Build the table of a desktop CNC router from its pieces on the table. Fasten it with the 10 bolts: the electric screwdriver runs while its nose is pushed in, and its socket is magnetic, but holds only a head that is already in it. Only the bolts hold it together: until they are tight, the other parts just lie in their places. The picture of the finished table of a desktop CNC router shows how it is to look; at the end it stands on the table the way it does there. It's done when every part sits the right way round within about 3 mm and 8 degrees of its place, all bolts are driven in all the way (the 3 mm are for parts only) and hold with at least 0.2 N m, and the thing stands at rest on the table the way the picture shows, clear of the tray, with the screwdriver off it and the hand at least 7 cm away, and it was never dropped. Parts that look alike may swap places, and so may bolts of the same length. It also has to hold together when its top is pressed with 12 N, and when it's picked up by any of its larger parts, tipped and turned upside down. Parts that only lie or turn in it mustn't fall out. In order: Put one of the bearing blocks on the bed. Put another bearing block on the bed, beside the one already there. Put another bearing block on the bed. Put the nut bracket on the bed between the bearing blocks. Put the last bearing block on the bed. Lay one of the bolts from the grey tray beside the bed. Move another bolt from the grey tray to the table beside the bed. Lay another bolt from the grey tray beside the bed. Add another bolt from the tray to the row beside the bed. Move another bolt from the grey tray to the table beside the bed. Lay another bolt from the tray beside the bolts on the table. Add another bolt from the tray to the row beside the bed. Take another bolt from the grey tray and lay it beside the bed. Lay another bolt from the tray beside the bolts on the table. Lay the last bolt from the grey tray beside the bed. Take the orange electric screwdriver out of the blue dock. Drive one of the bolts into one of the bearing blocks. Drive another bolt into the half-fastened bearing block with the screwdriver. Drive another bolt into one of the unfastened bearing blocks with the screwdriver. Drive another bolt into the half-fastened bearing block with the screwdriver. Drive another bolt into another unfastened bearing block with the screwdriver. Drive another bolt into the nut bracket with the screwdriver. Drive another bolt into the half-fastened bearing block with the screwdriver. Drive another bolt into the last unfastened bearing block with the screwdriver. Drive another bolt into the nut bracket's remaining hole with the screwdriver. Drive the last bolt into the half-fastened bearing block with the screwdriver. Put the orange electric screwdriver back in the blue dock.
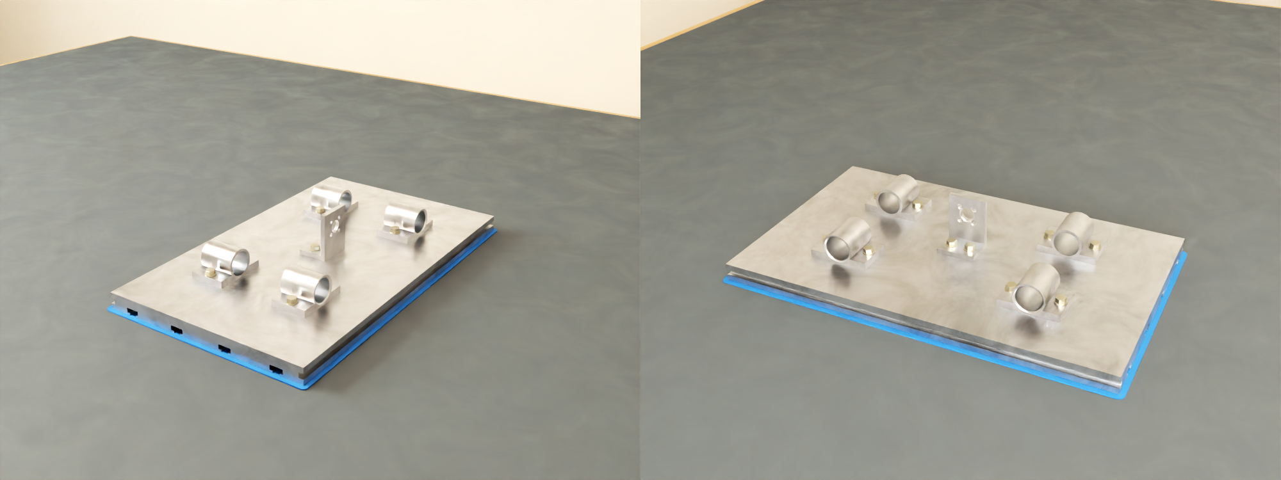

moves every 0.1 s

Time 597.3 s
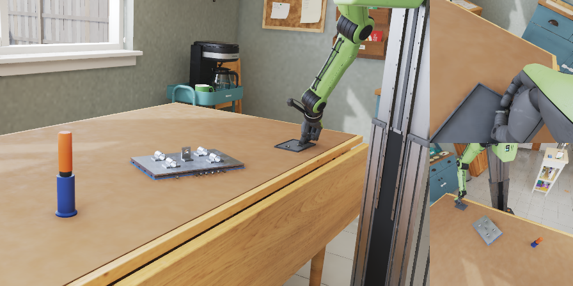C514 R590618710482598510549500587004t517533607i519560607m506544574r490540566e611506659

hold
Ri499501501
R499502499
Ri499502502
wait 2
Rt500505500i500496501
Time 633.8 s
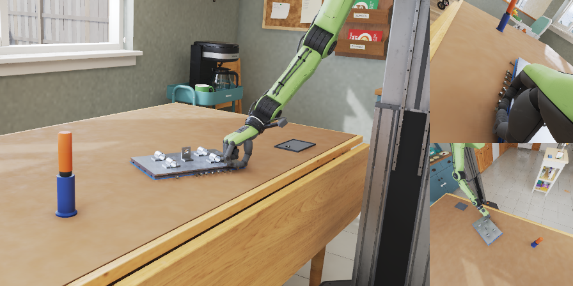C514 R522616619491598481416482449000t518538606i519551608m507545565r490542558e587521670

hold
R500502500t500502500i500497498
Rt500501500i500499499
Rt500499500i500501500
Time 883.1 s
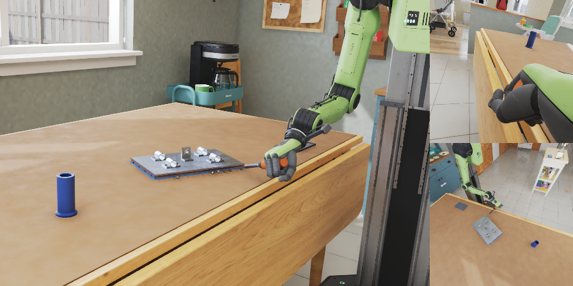C514 R552613576503590457412481455000t535564602i520538568m506537567r491534561e611565670

hold
R499498501
Ri501508489
hold
Rm499509489
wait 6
Ri501509489
Rm500509490
hold
hold
hold
hold
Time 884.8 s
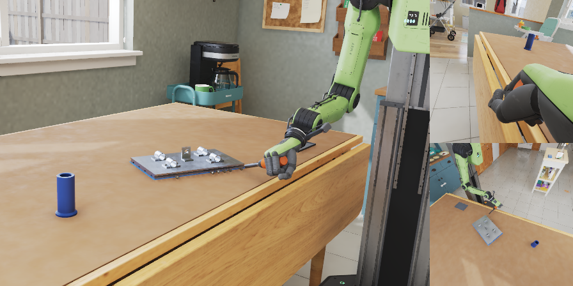C514 R552612576502589455412480456000t535564602i520538568m505537567r491534561e611565671

R500498503498499503500
R502496507493497507500
R503496509491496509500m501509490r499508494
R502498507493497507500
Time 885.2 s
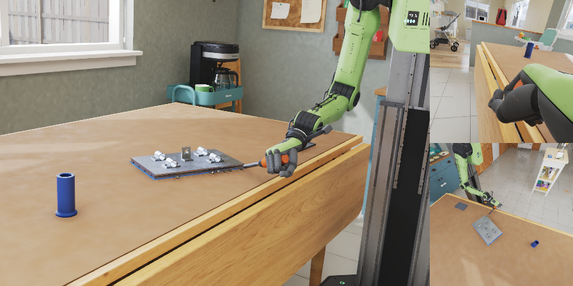C514 R552611578497585447416470455000t535564602i520538568m505537567r490534561e613564676

R501500504496499503500
R500502501
R500503500500500501500
R499502501r500508493
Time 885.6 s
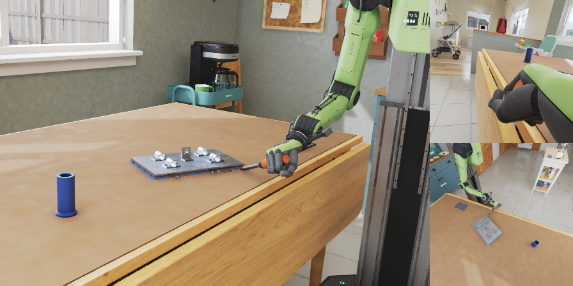C514 R553611579496583444417466456000t535564602i520538568m506537567r490534562e613563677

R499502502m500509489
R499501503
R499501502
R499500501
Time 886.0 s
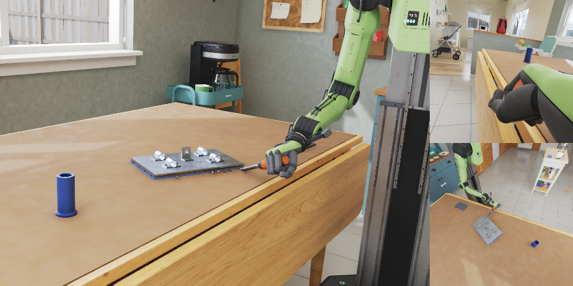C514 R552612580495583444417465456000t535564602i520538568m506537567r491534561e613563678

hold
hold
Rm499509489r499508493
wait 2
R500499501500500500500i501508489
hold
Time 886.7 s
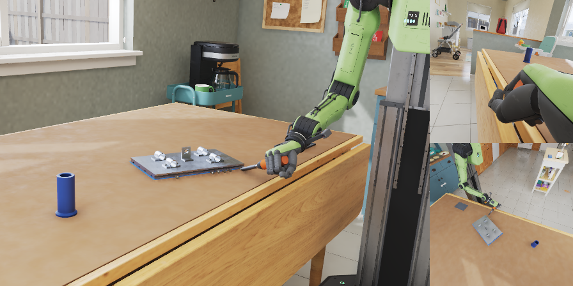C514 R552612580495583444417465456000t535564602i520538568m505537567r490534561e613563678

hold
hold
Rm500509490
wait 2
R498500502
R496500506m501509490
R496500506
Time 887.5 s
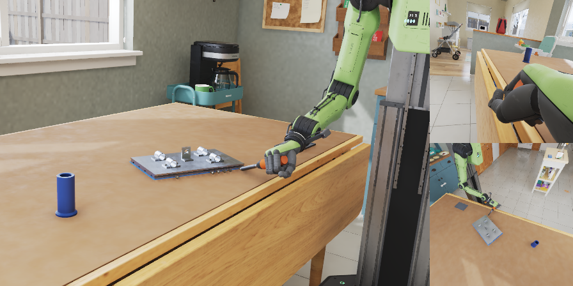C514 R552612581495582444417465456000t535564602i520538568m505537567r490534561e612563679

hold
R497503500504501498500
R495506499508503495500
R494507498510504493500
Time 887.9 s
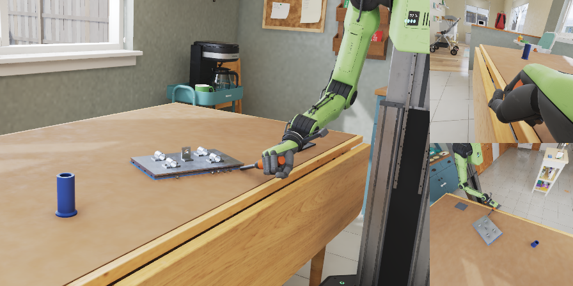C514 R550613581497585448415470456000t535564602i520538568m506537567r491534561e610563677

R494508497510504493500
R496506498508503495500
Rm499509489
R503499504498499501500
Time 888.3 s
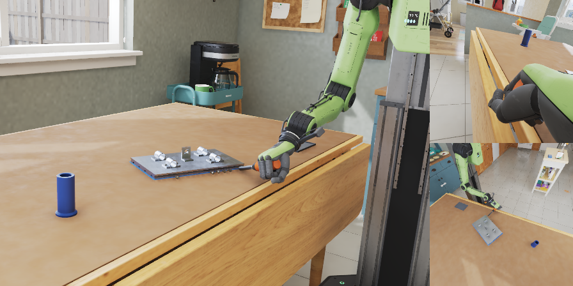C514 R548616580501590457412481457000t535564602i520538568m506537567r491534561e608564672

R506495506493497505500
R508492508491496507500
R507491508490496507500
R505493506492497505500
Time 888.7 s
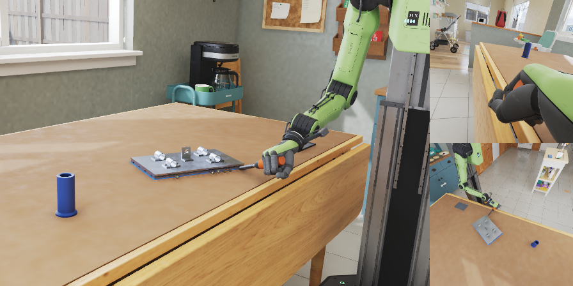C514 R550613581497586448416470455000t535564602i520538568m505537567r490534561e611563679

R502496504495498503500
R500499503497499502500
hold
R497501500501501499500
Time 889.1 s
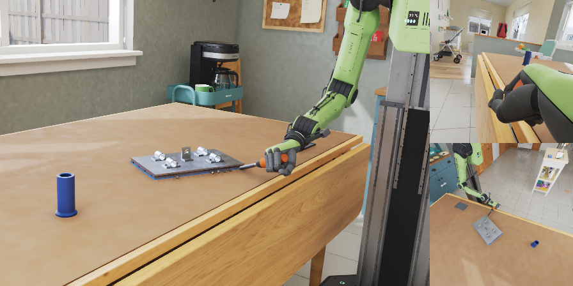C514 R552611582494581442419462456000t535564602i520538568m505537567r490534561e612562681

R496502499502502498500
R497501499502501498500m500509489
R499501498
R501499497
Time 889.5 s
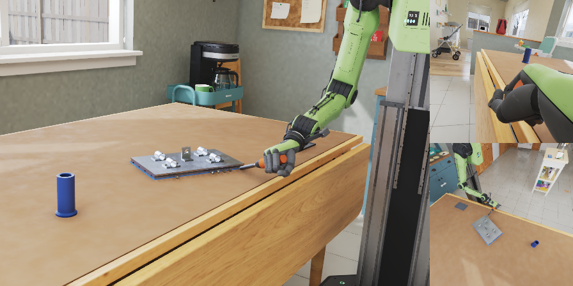C514 R551612581495583444418465456000t535564602i520538568m505537567r490534561e612563680

R502496495
R503494494m501509490
R505493494r500508493
R506491495
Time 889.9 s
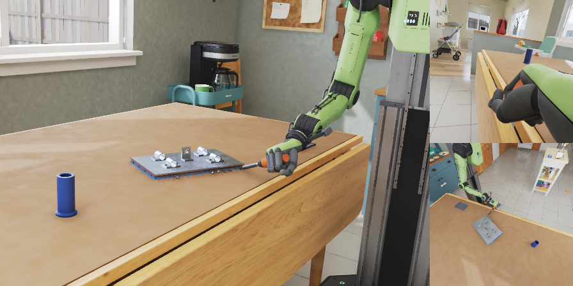C514 R553610579495582443417465456000t535564602i520538568m506537567r491534561e613563678

R507490498
R508490500501500500500
R508491502
R505493501500500500500
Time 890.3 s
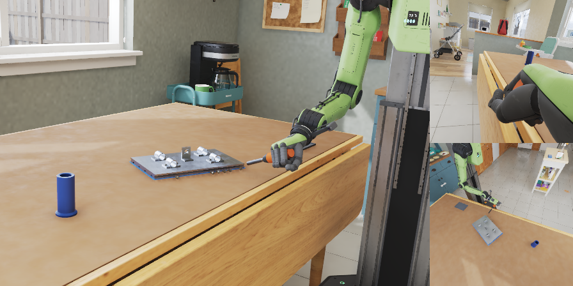C514 R556606579496583444417466455000t535564602i520538568m506537567r491534561e616563679

R502496500500500500500
R500499500m500509490r499508493
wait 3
Rm499509489
hold
hold
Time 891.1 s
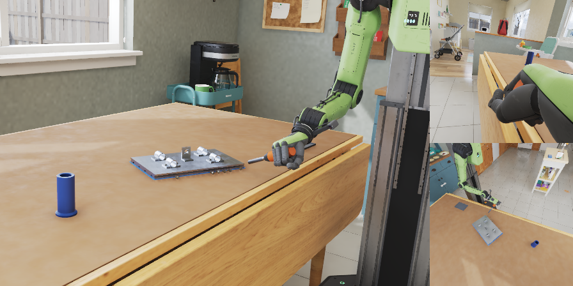C514 R557606579497582443417466455000t535564602i520538568m505537567r490534561e616563680

hold
hold
hold
Rm500509490
hold
hold
hold
hold
hold
Rm501509490
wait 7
Rm500509490
hold
hold
hold
hold
Ri501509489
Rm499509489
hold
hold
hold
hold
hold
Rm500509490
hold
hold
hold
hold
Rm501509490
hold
hold
hold
hold
hold
R500499501
R498497507501500500500
R496495516502500500500
R495494523503500499500
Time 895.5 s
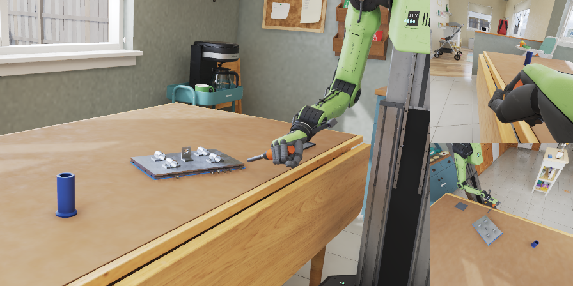C514 R556605582497583444417466455000t535564602i520538568m506537567r490534561e614561683

R494493527503500499500m500509489
R494490532504500498500
R494488537506500497500
R494487539507500496500
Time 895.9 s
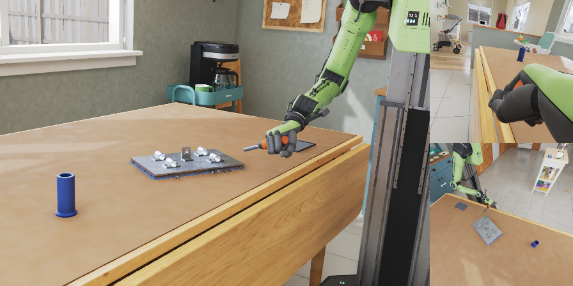C514 R553601596500586449416472453000t535564602i520538568m506537567r490534561e605554698

R494487538508500495500i502509489
R497488535508500495500m499509490
R501488531507500494500
R506490527506500493500e463458525
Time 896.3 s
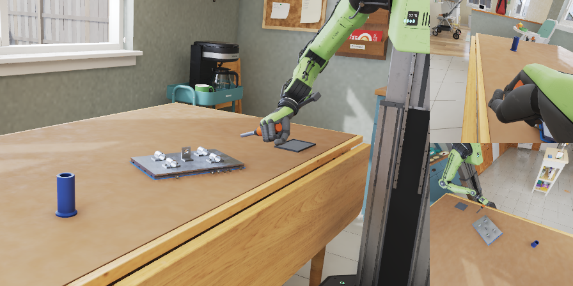C514 R552596612507591458414484451000t535564602i520538568m505537567r490534561e589537713

R509493523505500492500
R510495518504501493500
R510495513503501494500
R507497507502500496500m500509490
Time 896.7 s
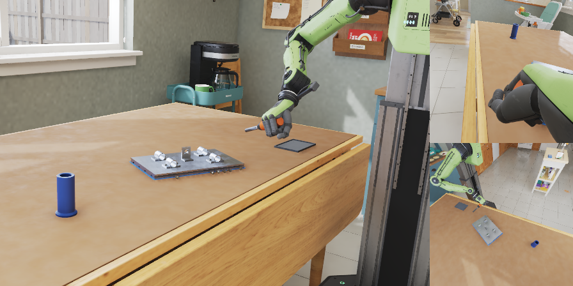C514 R556594620517591463413496451000t535564602i520538568m505537567r490534561e578523718

hold
R501499501
Ri501509489
hold
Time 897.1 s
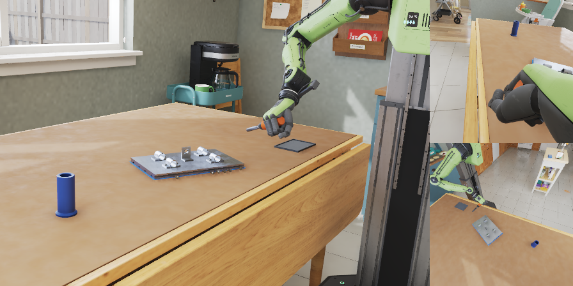C514 R557594621518591463413497451000t535564602i520538568m505537567r490534561e577521719

R500499500
Rm501509490 B505500500
B514500500
B525500500
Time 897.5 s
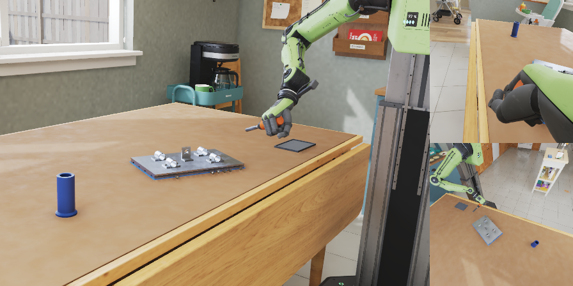C514 R555593618518591463413497451000t535564602i520538568m506537567r490534561e576521716

B536500501
B546500501
B553500500
Rr500508494 B559500500
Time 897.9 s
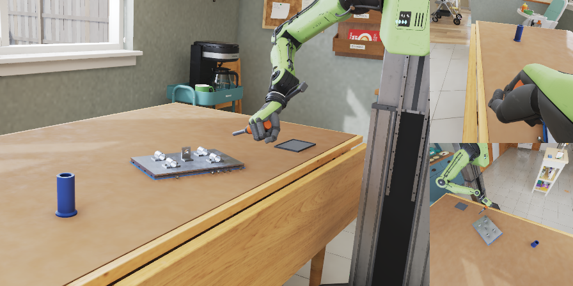C514 R543594601518591463413497451000t535564602i520538568m506537567r491534561e565521701

Rm500509489 B564500501
B567500501
B568500501
B566500500
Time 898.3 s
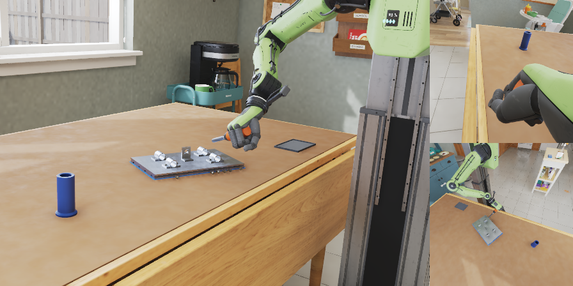C514 R526594577518591464413498450000t535564602i520538568m506537567r491534562e549521678

Rm499509489 B563500500
B558500500
Rr499508493 B552500501
B544500500
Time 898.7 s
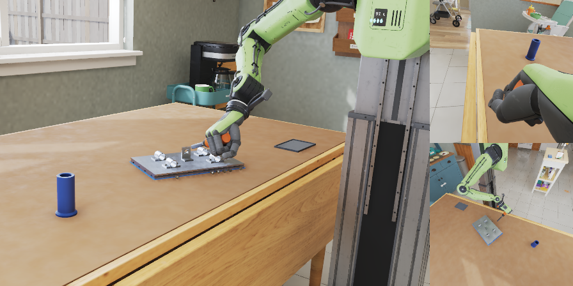C514 R513594557518591464413498450000t535564602i520538568m505537567r491534561e534521657

B535500500
B524500500
B512500500
Rm500509489
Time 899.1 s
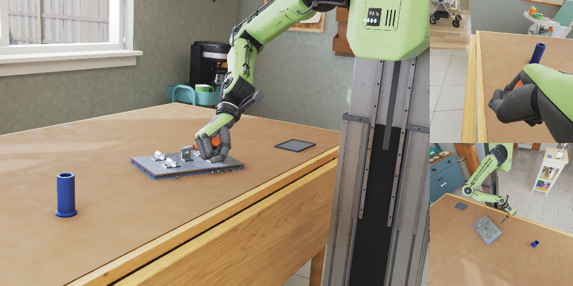C514 R508594549518591464413498450000t535564602i520538568m505537567r491534561e528521647

hold
hold
hold
hold
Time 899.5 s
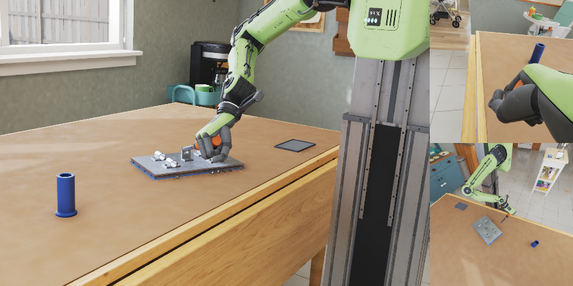C514 R508594550518591464413498450000t535564602i520538568m505537567r491534561e528521648

Rm501509490
hold
hold
hold
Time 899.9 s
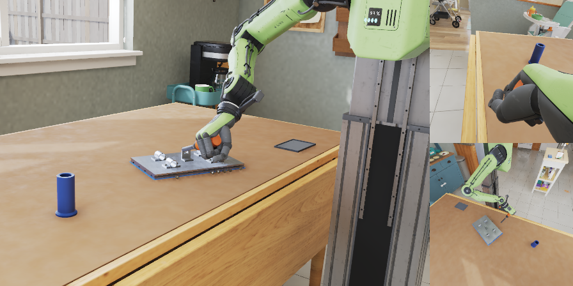C514 R508594550518591464413497450000t535564602i520538568m506537567r491534561e528521648

hold
hold
R500501500
R500507500m500509489e500508500
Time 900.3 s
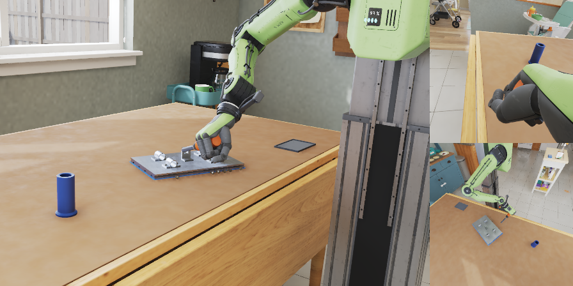C514 R508594550518591463413497450000t535564602i520538568m506537567r491534561e529522648

R500515500e499515500
R500522500e498523500
R500526499e498527500
R501527499e498529500
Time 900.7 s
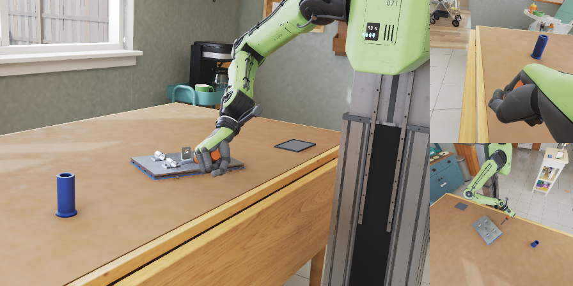C514 R508604550518591463413497450000t535564602i520538568m506537567r491534561e529530648

R501525499r500508492e495527500
R500521499m499509489e493522499
R500514499e492515499
Rr499508493
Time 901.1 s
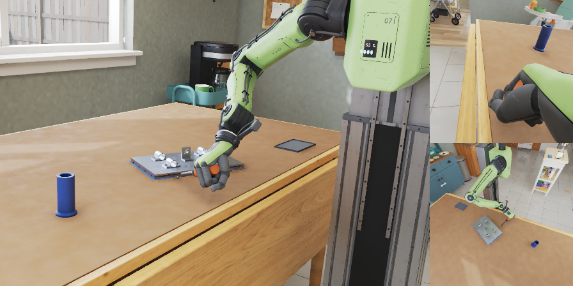C514 R508612550518591463413497450000t535564602i520538568m505537567r491534561e529540648

hold
hold
hold
Rm500509490
hold
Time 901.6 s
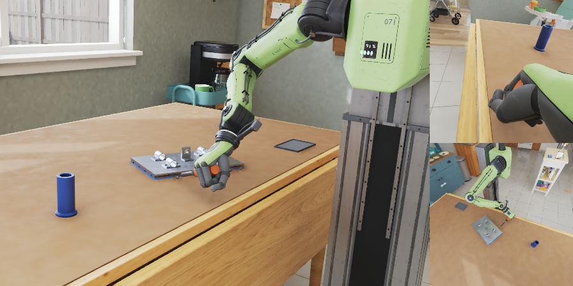C514 R508612550518591464413498450000t535564602i520538568m505537567r490534561e528540648

hold
hold
hold
hold
Rm501509490
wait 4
Rm500509490
Ri501509490r499508494
hold
R499500500
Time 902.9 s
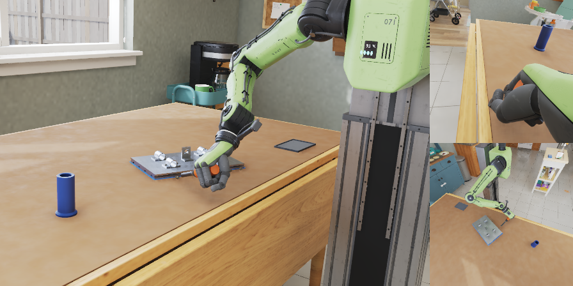C514 R508612550518591464413497450000t535564602i520538568m506537567r490534561e528540648

R495502500500501501500r500508493
R494503500
R495503500
R497503500500500501500
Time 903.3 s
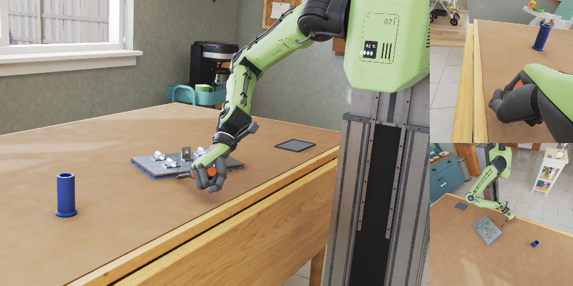C514 R506614550517591463413496451000t535564602i520538568m506537567r491534562e529541647

R499503500
R500502500m499509489
R500502501i501508489
R499502502
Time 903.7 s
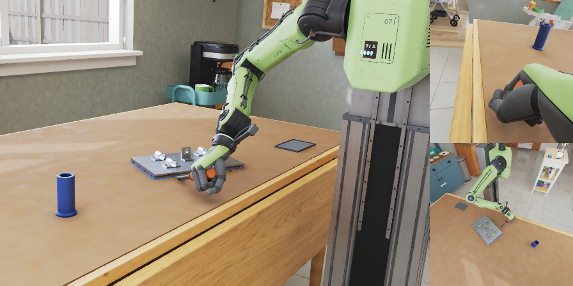C514 R506615550517591462413496451000t535564602i520538568m505537567r491534561e530542647

hold
R499501501
R499501501
Rm500509489r499508493
R500500501
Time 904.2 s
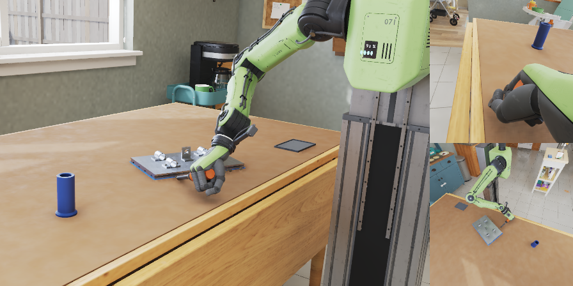C514 R505615551516591463413496451000t535564602i520538568m505537567r491534561e530542647

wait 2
Rm501509489
hold
R500500499500501500500
hold
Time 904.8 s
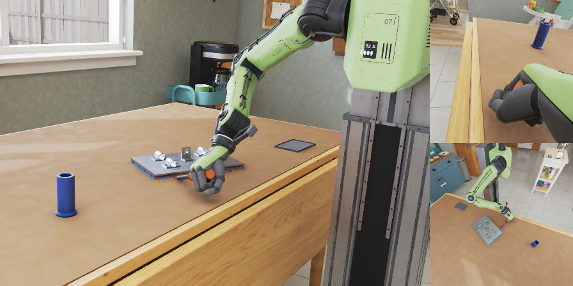C514 R505616551516592463413496451000t535564602i520538568m506537567r490534561e530542647

R500499500500500500500
hold
hold
R501500499
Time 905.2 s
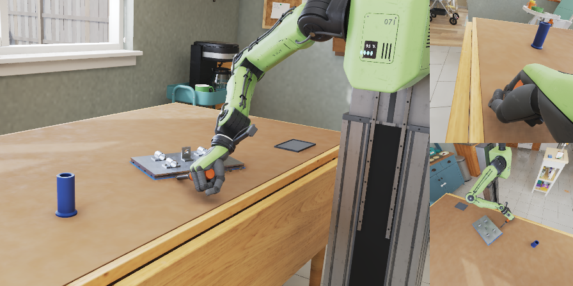C514 R505616551517592463413496451000t535564602i520538568m506537567r490534561e530542647

hold
hold
R500500501m500509490
R499500502
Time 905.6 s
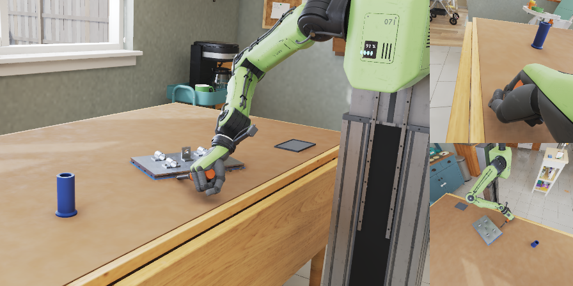C514 R505616551516592463413496451000t535564602i520538568m506537567r490534561e530542647

hold
Ri501508488
hold
hold
hold
Rm499509489
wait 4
R500500500500500500500m500509490
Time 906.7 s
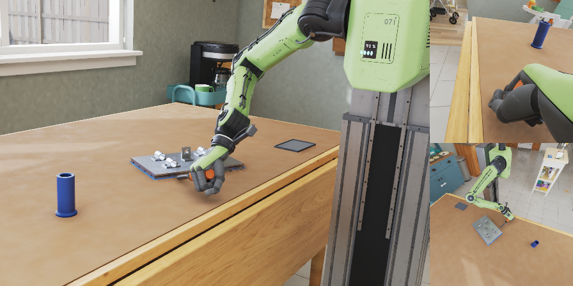C514 R505616551517592464413497451000t535564602i520538568m505537567r490534561e530541647

R498500503501500499500
R496501506
R497501505501500499500i502509489
hold
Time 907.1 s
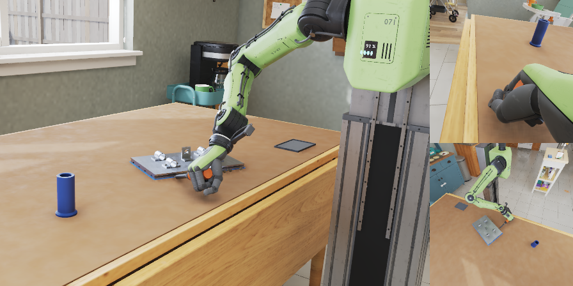C514 R504616553518592465413498451000t535564602i520538568m505537567r490534561e527539647

R503497503500498497500m501509490
R505493505499496493500
R505492504499495491500r500508494
R505493503499495491500
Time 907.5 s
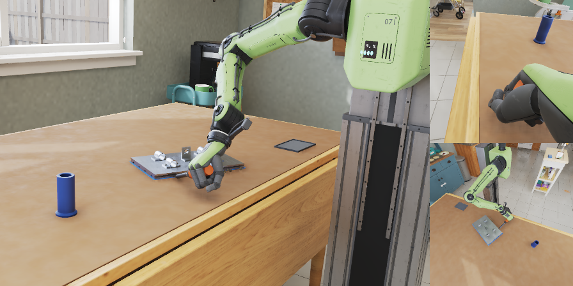C514 R506614555527590466415505447000t535564602i520538568m506537567r491534561e518529646

R503496501500497494500
R501499500500499498500
R499502499500502503500m500509490
R496505498500505507500
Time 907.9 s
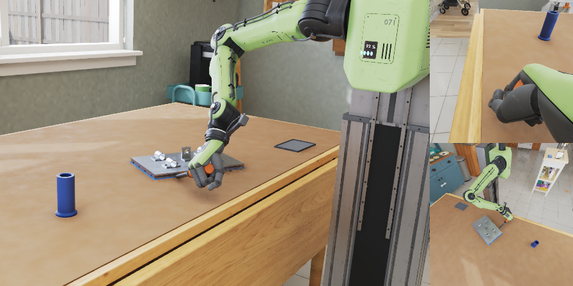C514 R506613555530589467416508446000t535564602i520538568m506537567r491534561e515525645

R495508497500506509500i501509489
R494509495500506509500
R491508494501507506500
R488506494501509504500
